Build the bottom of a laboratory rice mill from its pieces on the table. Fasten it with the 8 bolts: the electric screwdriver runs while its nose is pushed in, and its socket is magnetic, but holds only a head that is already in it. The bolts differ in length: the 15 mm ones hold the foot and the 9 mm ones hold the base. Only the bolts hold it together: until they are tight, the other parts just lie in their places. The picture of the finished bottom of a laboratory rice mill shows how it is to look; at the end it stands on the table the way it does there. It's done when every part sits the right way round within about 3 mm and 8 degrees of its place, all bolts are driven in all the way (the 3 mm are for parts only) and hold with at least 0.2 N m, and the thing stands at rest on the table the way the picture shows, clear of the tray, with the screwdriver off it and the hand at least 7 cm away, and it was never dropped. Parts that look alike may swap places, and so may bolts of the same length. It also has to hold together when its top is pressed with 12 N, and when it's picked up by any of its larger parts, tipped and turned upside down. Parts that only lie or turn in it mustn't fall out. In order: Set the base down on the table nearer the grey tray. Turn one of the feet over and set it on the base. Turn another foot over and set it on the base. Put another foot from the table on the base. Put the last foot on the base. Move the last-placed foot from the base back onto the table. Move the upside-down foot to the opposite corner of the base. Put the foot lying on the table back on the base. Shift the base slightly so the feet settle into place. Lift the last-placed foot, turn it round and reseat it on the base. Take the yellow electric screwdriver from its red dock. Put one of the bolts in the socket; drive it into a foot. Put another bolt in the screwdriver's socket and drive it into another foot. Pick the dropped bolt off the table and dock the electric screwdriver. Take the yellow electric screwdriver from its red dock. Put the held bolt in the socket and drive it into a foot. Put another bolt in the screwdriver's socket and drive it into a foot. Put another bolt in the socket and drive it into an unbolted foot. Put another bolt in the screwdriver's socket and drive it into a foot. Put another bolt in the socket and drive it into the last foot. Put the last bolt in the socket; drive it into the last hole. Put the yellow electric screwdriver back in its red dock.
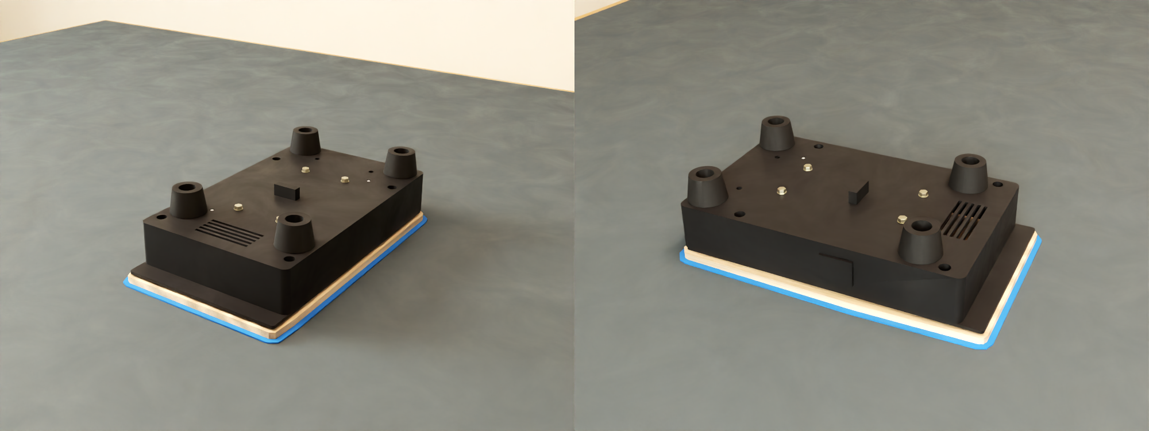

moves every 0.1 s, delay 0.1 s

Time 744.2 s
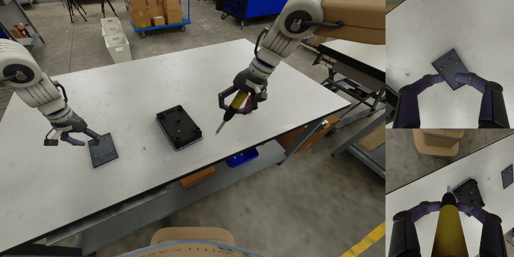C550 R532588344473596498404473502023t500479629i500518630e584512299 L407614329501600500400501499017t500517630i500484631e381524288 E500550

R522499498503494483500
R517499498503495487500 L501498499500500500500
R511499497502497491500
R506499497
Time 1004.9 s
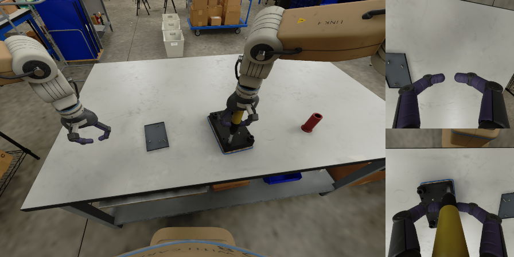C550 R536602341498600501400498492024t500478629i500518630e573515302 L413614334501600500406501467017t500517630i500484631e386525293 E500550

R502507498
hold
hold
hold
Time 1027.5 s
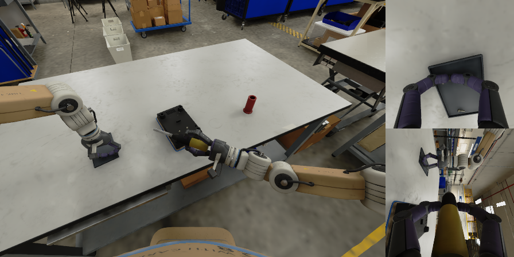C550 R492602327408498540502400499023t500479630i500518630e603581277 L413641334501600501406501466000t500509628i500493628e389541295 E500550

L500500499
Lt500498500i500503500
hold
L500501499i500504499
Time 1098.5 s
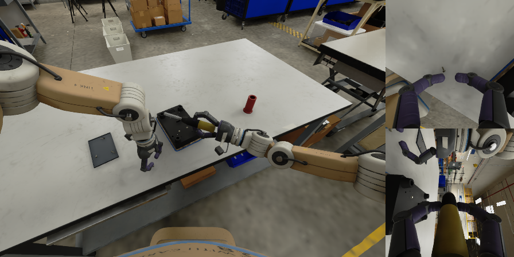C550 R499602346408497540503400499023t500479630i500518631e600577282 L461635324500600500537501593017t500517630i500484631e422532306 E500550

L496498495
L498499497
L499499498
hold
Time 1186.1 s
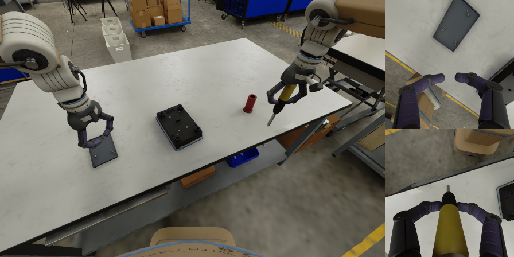C550 R575589355495600500400495493023t500479630i500518631e584511299 L425603328499600497535503593017t500517630i500484631e392510292 E500550

R476495490499505518500 L475517524501491500500
R470496488499507522500 L472520528501490500500e504523510
R467497486500508524500 L471520528501490501500
R466499486501507524500 L470520527502490501500e510527512
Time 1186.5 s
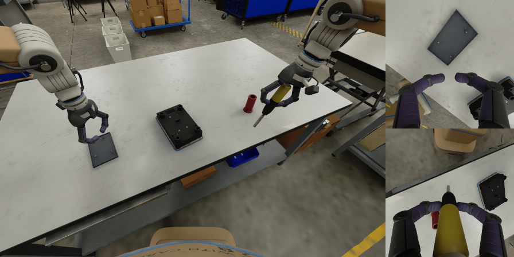C550 R564588351471596501404471501023t500479630i500518631e596514296 L415611338500600497523503597017t500517630i500484631e393518295 E500550

R465500485501507524500 L471520526502490501500
R464501484502507524500 L472520525501491500500
R464504482502507524500 L478520521501493500500e525532514
R463504481503507524500e525542481 L485520514502495501500
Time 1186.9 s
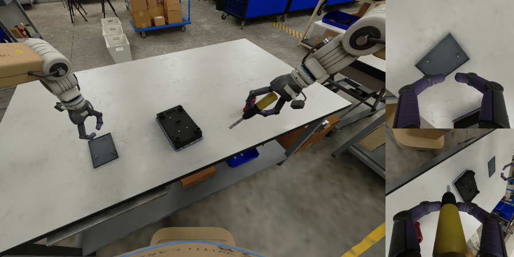C550 R548590346441580508420441509023t500479630i500518631e613527289 L402621350501600497509503600017t500517630i500484631e399529300 E500550

R460506480504507524500 L491521508502497501500e522529508
R459504481505506523500 L496519504
R461509481504506522500 L499519498
R459508481505506522500e501538490 L501511498
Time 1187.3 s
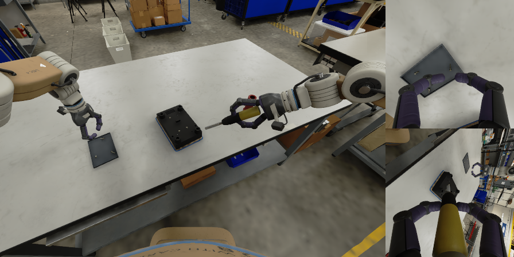C550 R531592339420557519444418512023t500479630i500518631e621544281 L397630355500600498504502600017t500517630i500484631e406540303 E500550

R458509481505506521500 L502506498
R459510482505506519500
R459509484506506518500
R458510485506506518500 L500498497
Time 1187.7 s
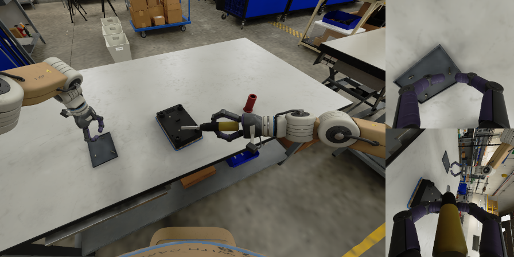C550 R513595333409529529472404509023t500479630i500518631e620560277 L398633355500600499504501600017t500517630i500484631e408542303 E500550

R461510486505505516500
R466509487505505514500
R475506490504504511500
R483504492503503507500
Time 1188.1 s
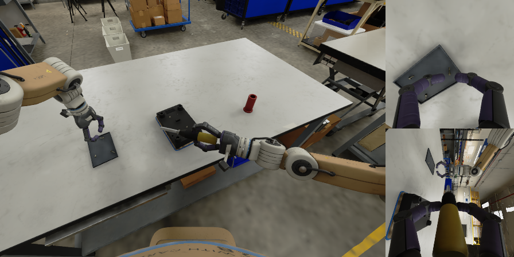C550 R497599328407505538495400503023t500479629i500518631e609578275 L398633355500600499504501600017t500517630i500484631e408542303 E500550

R490502494502501504500
hold
hold
hold
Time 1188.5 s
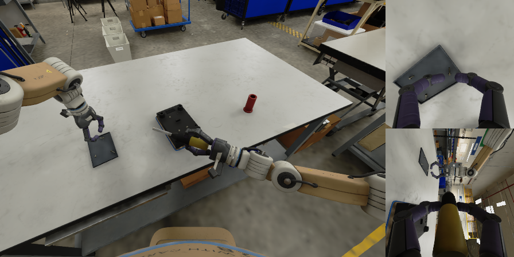C550 R492600326408498540502400500023t500479629i500518631e604584273 L398633355500600499504501600017t500517630i500484631e408542303 E500550

hold
hold
hold
R500498499
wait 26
Lt500498500
L501500497500503500500t500496499i500503499
L501502497500507500500t500494497i500508496
L502505497500511500500t500490494i500514492
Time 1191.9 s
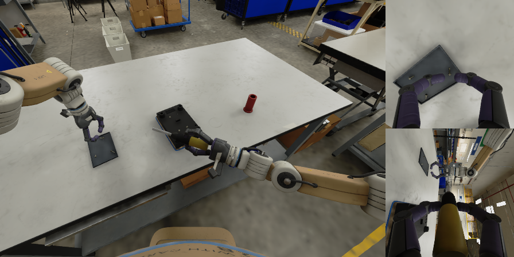C550 R492600326408498540502400500023t500479629i500518631e604584274 L398633355500600499506501600015t500516630i500484630e408543303 E500550

L502506497500514500500t500487492i500520488
L502507497500514500500t500490495i500514492
L502506497500510500500t500506505i500493506
L501505498
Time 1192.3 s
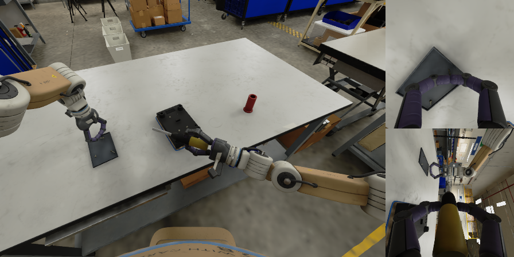C550 R492600326408498540502400500023t500479629i500518631e604584273 L398636355500600498524502597000t500507625i500495625e409544303 E500550

L500502498501502500500
Ri500472481 Lt500502501
L500498497
hold
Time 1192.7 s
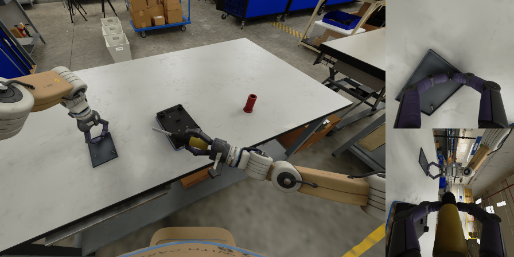C550 R492600326408498540502400500023t500479629i500518631e604584273 L398638355500600499529501596008t500513630i500488630e409545303 E500550

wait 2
L501499497
L501500497
L501501497
L500501498
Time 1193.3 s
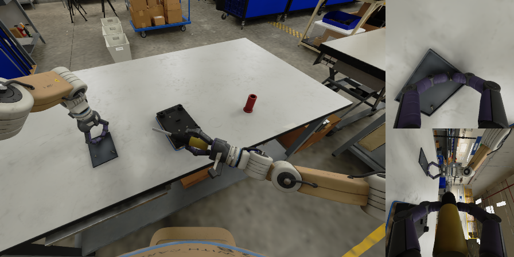C550 R492600326408498540502400500023t500479629i500518631e604584274 L398638355500600499529501596008t500513630i500488631e409546303 E500550

L500501497
hold
Lt500502502
L500501496t500499502i500502500
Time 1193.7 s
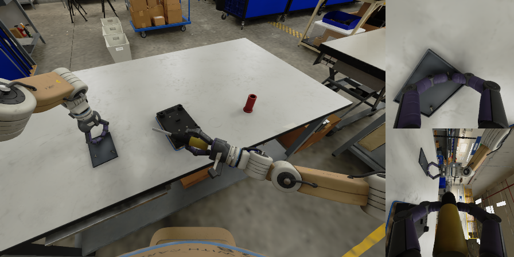C550 R492600327408498540502400500023t500479629i500518631e604584274 L398639356500600499529501596007t500512629i500488631e409546303 E500550

Lt500499501i500503499
L500501496t500497499i500506497
Lt500497499i500507497
hold
L500500496t500498500
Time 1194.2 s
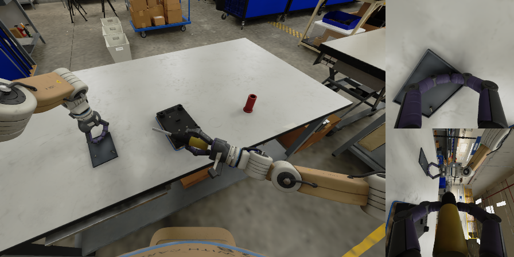C550 R492600326408498540502400500023t500479629i500518631e604584274 L398639356500600499529501596000t500508628i500493628e409546303 E500550

Li500503498
L500501496t500497500i500504498
hold
hold
Lt500497499i500505498
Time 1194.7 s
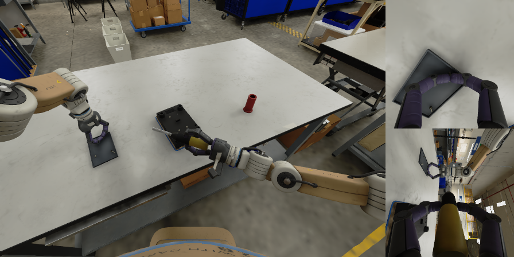C550 R492600327408498540502400500023t500479629i500518631e604584274 L398639356500600500529500596000t500508628i500493629e410547303 E500550

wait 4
Le502499500
hold
hold
Li500506497
